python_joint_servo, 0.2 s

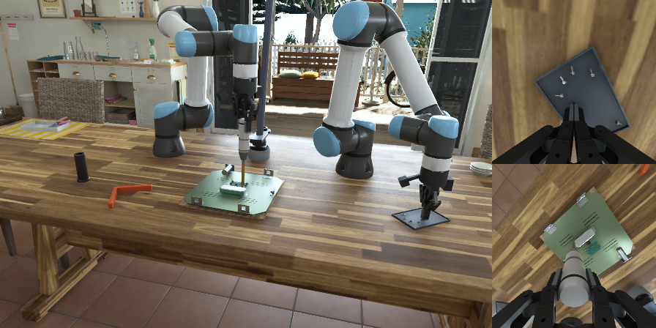R joints 39 13 87 100 91 82, 431 48 1032, 2 -1 -100, -68 -73 -1, 35. L joints -49 7 136 143 90 48, 416 629 794, 0 1 -100, -99 -13 -1, 0. Camera 1522 347 1338, -90 -24 -37, -26 96 1
right.servo_j([0.679, 0.225, 1.515, 1.744, 1.581, 1.432])
right.gripper.move(0.035)
left.servo_j([-0.861, 0.119, 2.367, 2.492, 1.570, 0.842])
left.gripper.move(0.000)

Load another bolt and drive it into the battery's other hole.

right.servo_j([0.678, 0.223, 1.514, 1.743, 1.580, 1.432])
right.gripper.move(0.023)
left.servo_j([-0.858, 0.111, 2.379, 2.493, 1.571, 0.845])
